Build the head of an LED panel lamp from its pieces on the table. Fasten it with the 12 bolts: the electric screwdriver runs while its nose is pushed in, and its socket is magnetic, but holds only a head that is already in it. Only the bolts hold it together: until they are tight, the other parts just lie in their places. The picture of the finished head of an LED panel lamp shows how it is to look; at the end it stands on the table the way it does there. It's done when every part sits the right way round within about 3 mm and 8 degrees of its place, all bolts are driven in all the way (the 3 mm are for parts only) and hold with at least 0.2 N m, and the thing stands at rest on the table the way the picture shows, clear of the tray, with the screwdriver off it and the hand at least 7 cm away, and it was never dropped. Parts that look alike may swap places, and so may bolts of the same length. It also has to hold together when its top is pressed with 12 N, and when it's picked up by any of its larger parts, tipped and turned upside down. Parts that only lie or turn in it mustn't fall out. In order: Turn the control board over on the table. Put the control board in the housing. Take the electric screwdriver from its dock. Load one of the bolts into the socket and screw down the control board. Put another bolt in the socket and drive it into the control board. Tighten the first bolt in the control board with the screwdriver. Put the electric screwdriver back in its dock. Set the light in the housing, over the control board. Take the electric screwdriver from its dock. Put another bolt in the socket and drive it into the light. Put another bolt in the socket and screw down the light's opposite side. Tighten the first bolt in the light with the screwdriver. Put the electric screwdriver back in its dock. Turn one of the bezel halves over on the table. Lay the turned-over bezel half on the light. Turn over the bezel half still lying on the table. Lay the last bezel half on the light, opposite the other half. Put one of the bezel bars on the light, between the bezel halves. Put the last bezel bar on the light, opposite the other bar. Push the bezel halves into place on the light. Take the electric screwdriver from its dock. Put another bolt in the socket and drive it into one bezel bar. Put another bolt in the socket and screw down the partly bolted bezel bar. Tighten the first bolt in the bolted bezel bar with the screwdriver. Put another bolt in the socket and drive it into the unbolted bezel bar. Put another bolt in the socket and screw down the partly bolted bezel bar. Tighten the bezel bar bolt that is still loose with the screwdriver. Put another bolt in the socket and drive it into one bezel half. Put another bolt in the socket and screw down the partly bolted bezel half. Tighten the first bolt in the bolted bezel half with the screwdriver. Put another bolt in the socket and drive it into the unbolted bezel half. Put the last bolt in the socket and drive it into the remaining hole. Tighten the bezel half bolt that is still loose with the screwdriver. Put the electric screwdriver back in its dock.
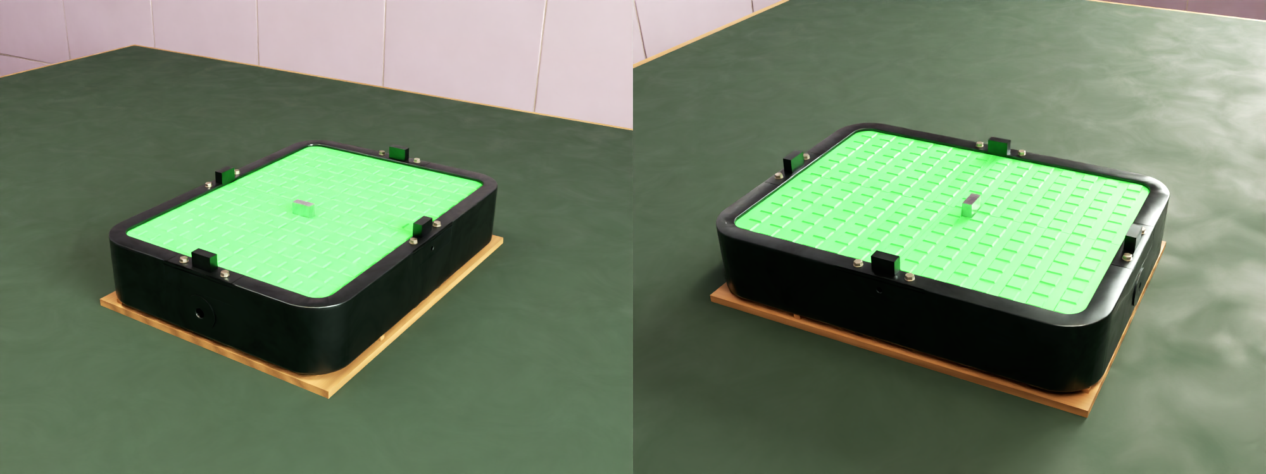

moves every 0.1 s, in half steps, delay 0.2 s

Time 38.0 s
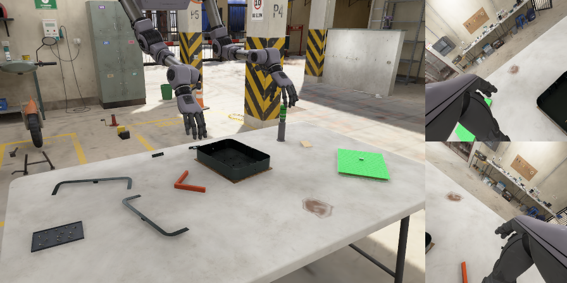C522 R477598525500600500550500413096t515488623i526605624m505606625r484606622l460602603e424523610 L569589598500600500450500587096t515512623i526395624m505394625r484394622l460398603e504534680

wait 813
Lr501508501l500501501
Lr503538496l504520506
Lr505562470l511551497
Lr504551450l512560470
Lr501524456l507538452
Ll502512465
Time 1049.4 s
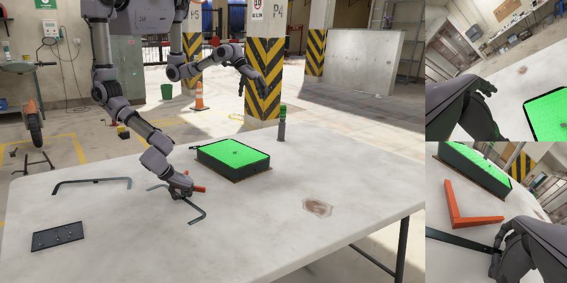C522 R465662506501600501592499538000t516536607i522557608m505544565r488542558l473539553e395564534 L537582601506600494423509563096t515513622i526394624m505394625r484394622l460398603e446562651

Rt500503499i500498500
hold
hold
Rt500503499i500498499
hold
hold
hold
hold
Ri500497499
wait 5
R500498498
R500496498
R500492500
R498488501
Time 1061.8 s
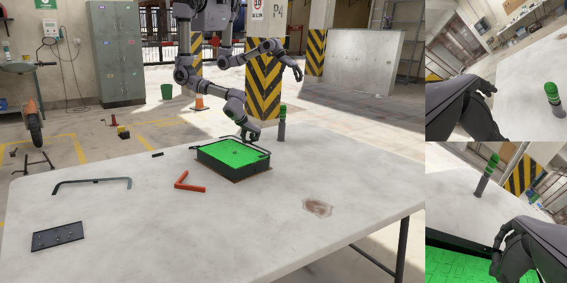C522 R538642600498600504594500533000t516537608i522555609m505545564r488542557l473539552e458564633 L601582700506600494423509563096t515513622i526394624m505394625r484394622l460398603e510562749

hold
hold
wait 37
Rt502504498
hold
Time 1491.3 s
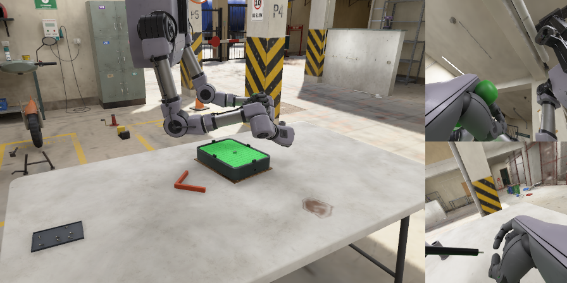C522 R566615560503559581600498497001t515535608i522558610m505544574r489540566l473538559e459590534 L531580581421490439457579543000t515477623i519470616m505457577r489461575l473464573e484584636

R500432500e500414498 L500432500500498500500e501414502
R500434500e500406498 L500434500e503406503
R500442500e499404498 L498438500t504484497e505402503
R502446500e499402498 L498444500e505400503
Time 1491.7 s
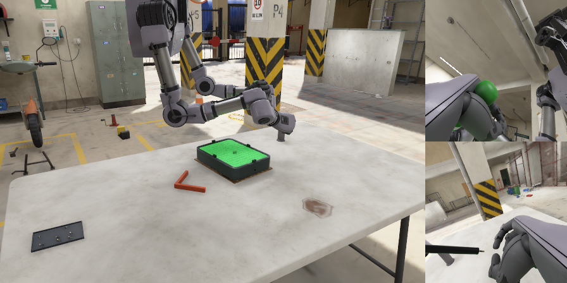C522 R566601560503559581600498498001t515535608i522558610m505544574r489540566l473538559e460580534 L531566582421489439457579542000t515477623i519470616m505457577r489461575l473464573e483574636

R500458500e499408498 L498458501e507406504
R500472500e497420497 L498470501e507418504
R498486500e497436497 L498482501e507434504
Re496458499 L498496500e506456501
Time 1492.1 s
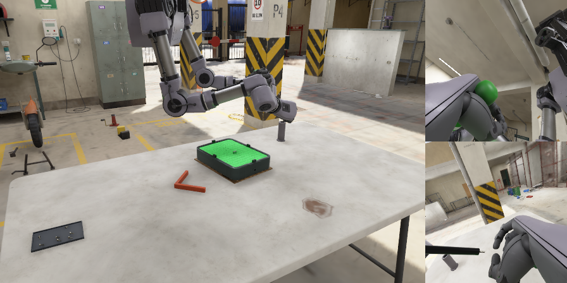C522 R566590560503559581600498498001t515535608i522558610m505544574r489540566l473538559e460570534 L531555582421489439457580542000t515477623i519471615m505457577r489461575l473464573e483564636

hold
hold
hold
hold
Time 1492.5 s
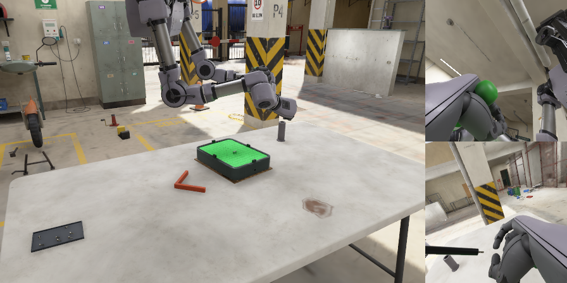C522 R566590560503559581600498497001t515535608i522558610m505544574r489540566l473538559e459564534 L531554582422489439456579542000t515477623i519471615m505457577r489461575l473464573e484558636

R502498500
hold
hold
R501502502498498500500 L501500502502498500500
R503506503497496497500 L503504505503496503500
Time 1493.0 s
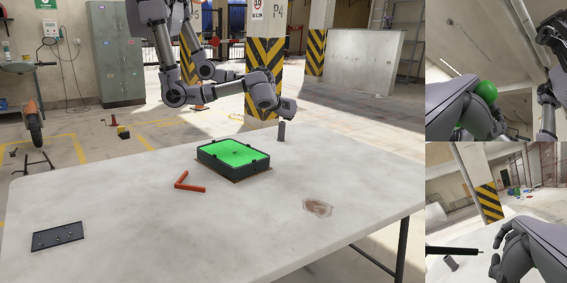C522 R566589560503559581600498497001t515535608i522558610m505544574r489540566l473538559e459564534 L531554582422489439456579542000t515477623i519471615m505457577r489461575l473464573e484558636

R508516508495492495500 L505510512508492508500
R513526513494488492500 L508516516511488515500
R516534518492484490500 L512524519512484519500
R520540519490482489500 L515530522513482524500
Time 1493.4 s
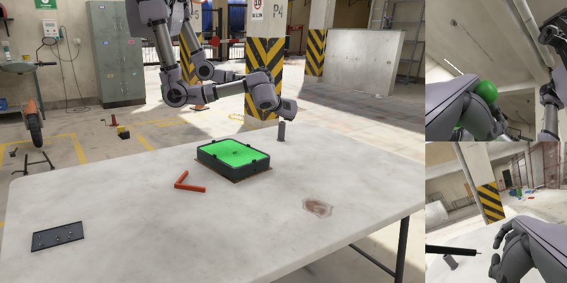C522 R567592561502561579600495502001t515535608i522558610m505544574r489540566l473538559e462564534 L532556583425488435450575543000t515477623i519471615m505457577r489461575l473464573e481560639

R520542519490480489500 L517532523516480527500
R518540521489480487500 L516534520518480527500
R513540524489480487500 L514538518518480527500
R511542523491482487500 L513542513516480527500
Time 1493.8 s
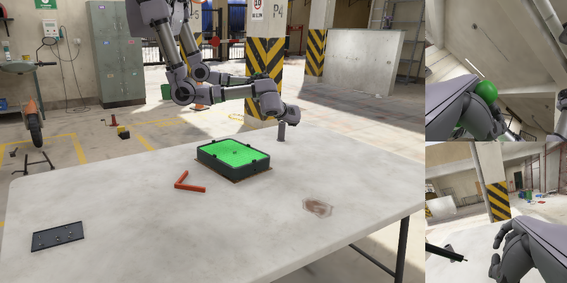C522 R571601565496566575598488516001t515535608i522558610m505544574r489540566l473538559e471562535 L536562587437482424432560543000t515477623i519471615m505457577r489461575l473464573e474562646

R509540523491482487500 L514544510519480525500
R505540522490482489500 L513546505521480526500
R503538523490484489500 L512548503521482526500
R501538523490484489500 L513552499522482526500
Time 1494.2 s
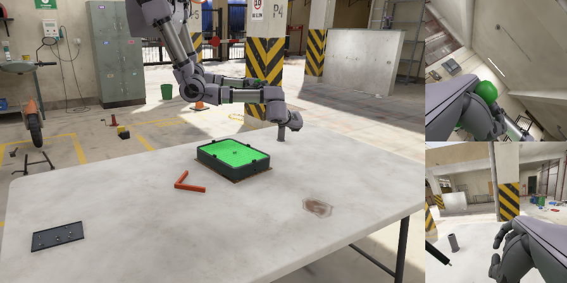C522 R573610570492572569593480531001t515535608i522558610m505544574r489540566l473538559e478559537 L539571589452482414416539538000t515477623i519471615m505457577r489461575l473464573e466564649

R496536524492484490500 L514554495523482524500
R494534523492484490500 L512554493523480522500i499517485
R494534523492486490500 L512552493524482520500
R494532523492486490500 L512550493522482520500
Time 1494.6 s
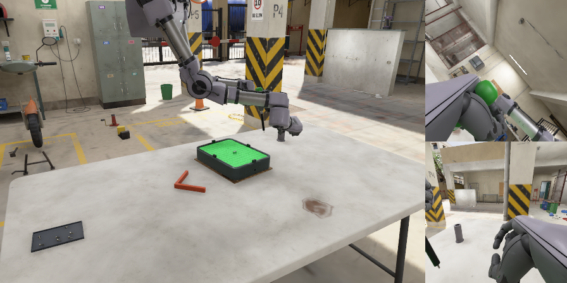C522 R572618575490577563587476543001t515535608i522558610m505544574r489540566l473538559e484556539 L543583589467488406406517531000t515477624i519471615m505457577r489461575l473464573e460565648

R499518514493490494500 L509534496516488512500i499516486
R499508506
hold
Li499517485
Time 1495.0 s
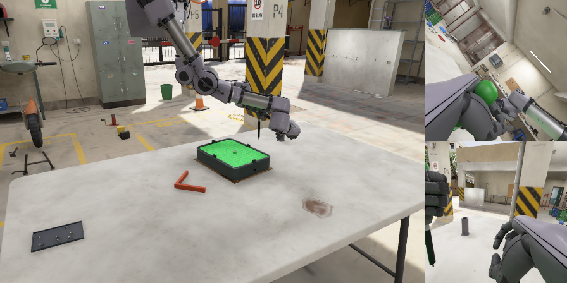C522 R571624578489581558582474552001t515535608i522558610m505544574r489540566l473538559e488554540 L545592588478497403403503522000t515477623i519470615m505457577r489461575l473464573e457566646

L500498498502500500500
hold
Li499516486
hold
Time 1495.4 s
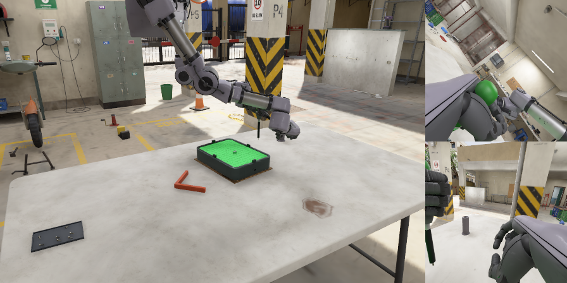C522 R571624579489581558582474552001t515535608i522558610m505544574r489540566l473538559e488554540 L545592587478497403403502522000t515477623i519471615m505457577r489461575l473464573e457566646

hold
Li499517485
L500500500502500500500
hold
Li499516486
B499500500
B492501499
Li499517485 B480503497
B467505496
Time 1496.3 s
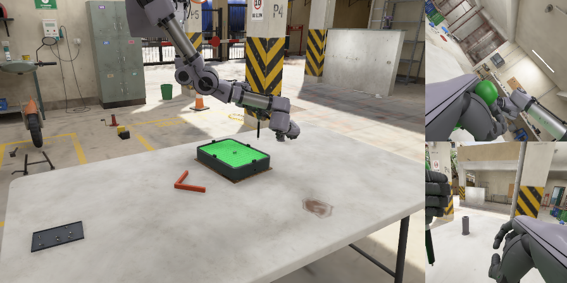C522 R571624579489581558582474551001t515535608i522558610m505544574r489540566l473538559e487554540 L545592587478498403403502522000t515477623i519470615m505457577r489461575l473464573e456566646

B455507494
L498500501i499516486 B446508493
B441508493
B437509492
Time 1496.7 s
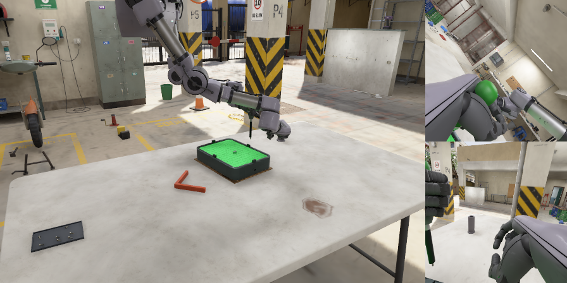C522 R556624580490581558582474550001t515535608i522558610m505544574r489540566l473538559e468554543 L529592589476498403403502524000t515477623i519471615m505457577r489461575l473464573e439566649

Li499517485 B437509492
B441509492
B449508494
R506496499500500498500 Li499516486 B457506495
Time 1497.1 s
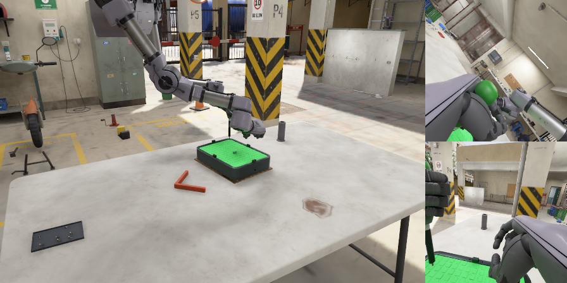C522 R528624583491581559584474548001t515535608i522558610m505544574r489540566l473538559e441554548 L502592592474498404403502526000t515477623i519471615m505457577r489461575l473464573e414566655

B468504496
B480503497
Li499517485
hold
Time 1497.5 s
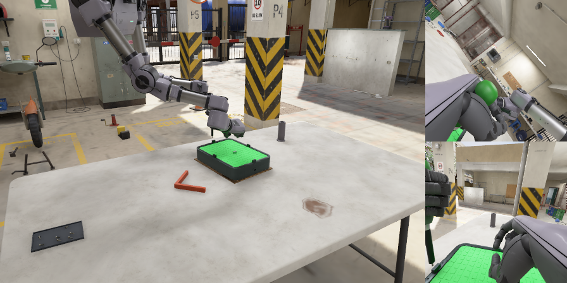C522 R511624585492581559584474547001t515535608i522558610m505544574r489540566l473538559e425554550 L485592595473497404404502527000t515477623i519470615m505457577r489461575l473464573e400566658

hold
Li499516486
hold
hold
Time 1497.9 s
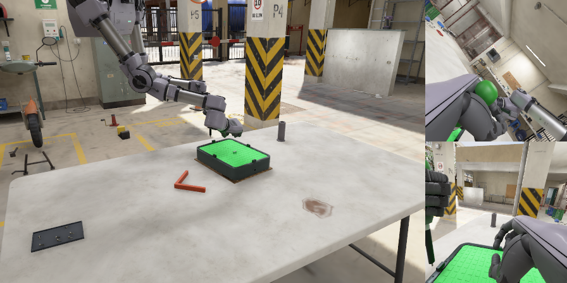C522 R512624585493581559584473547001t515535608i522558610m505544574r489540566l473538559e426554551 L486592595472497404404502527000t515477623i519471615m505457577r489461575l473464573e401566658

Li499517485
hold
hold
Li499516486
hold
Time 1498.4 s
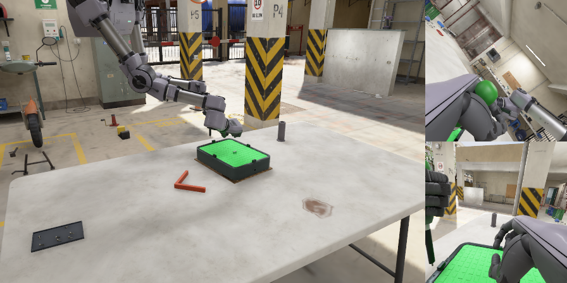C522 R511624585493580559584473547001t515535608i522558610m505544574r489540566l473538559e426554551 L485592595472498404404502528000t515477623i519470615m505457577r489461575l473464573e400566658

hold
Li499517485
hold
hold
Li499516486
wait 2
Li499517485
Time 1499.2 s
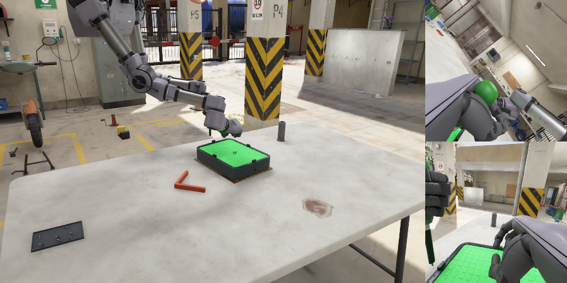C522 R511624585493580559584473547001t515535608i522558610m505544574r489540566l473538559e425554551 L485592595472498404404502528000t515477623i519470615m505457577r489461575l473464573e400566658

hold
hold
Li499516486
hold
hold
Li499517485
hold
hold
Li499516486
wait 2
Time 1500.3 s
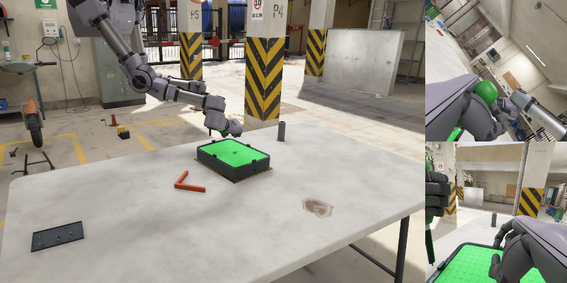C522 R511624585493580559584473547001t515535608i522558610m505544574r489540566l473538559e426554551 L485592595472498404404502528000t515477623i519470615m505457577r489461575l473464573e400566658

Li499517485
hold
hold
Li499516486
hold
hold
Li499517485
hold
hold
Li499516486
hold
hold
Li499517485
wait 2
Li499516486
hold
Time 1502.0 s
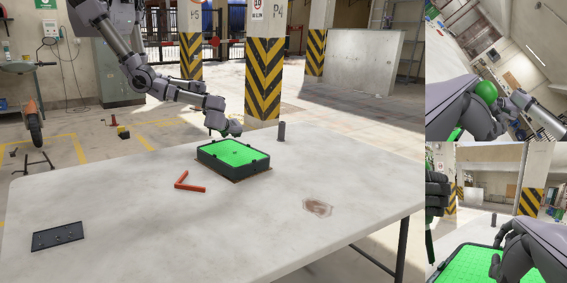C522 R511624585493580559584473547001t515535608i522558610m505544574r489540566l473538559e426554551 L485592595472498404404502528000t515477623i519471615m505457577r489461575l473464573e400566658

hold
Li499517485
hold
hold
Li499516486
hold
hold
Li499517485
hold
hold
Li499516486
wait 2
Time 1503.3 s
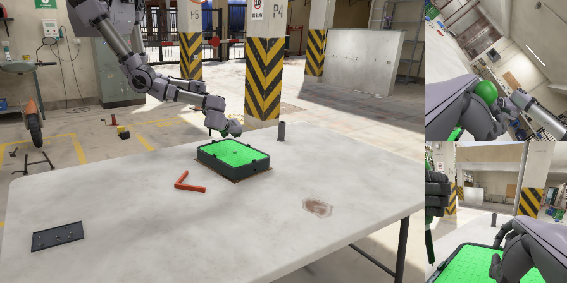C522 R511624585493580559584473547001t515535608i522558610m505544574r489540566l473538559e426554551 L485592595472498404404502528000t515477623i519470615m505457577r489461575l473464573e400566658

Li499517485
hold
hold
Li499516486
hold
hold
Li499517485
hold
hold
Li499516486
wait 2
Li499517485
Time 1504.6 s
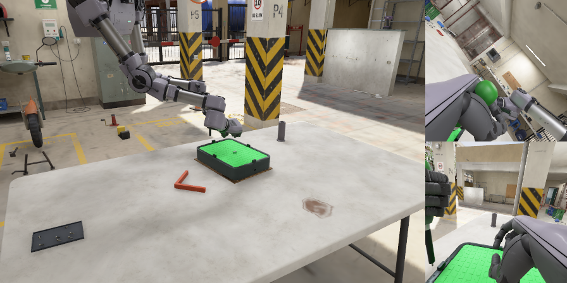C522 R511624585493580559584473547001t515535608i522558610m505544574r489540566l473538559e426554551 L485592595472498404404502528000t515477623i519470615m505457577r489461575l473464573e400566658

hold
hold
Li499516486
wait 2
Li499517485
L502502500
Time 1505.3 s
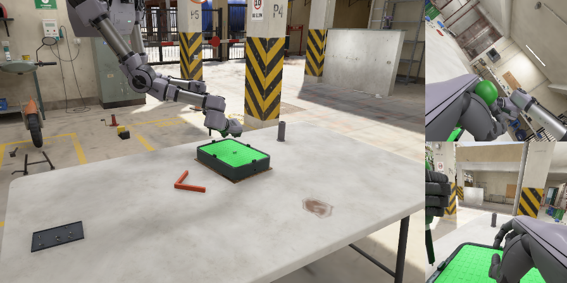C522 R511624585493580559584473547001t515535608i522558610m505544574r489540566l473538559e426554551 L485592595472498404404502528000t515477623i519470615m505457577r489461575l473464573e400566658

L501506502
L501514502i499516486
L501520502
L502524500
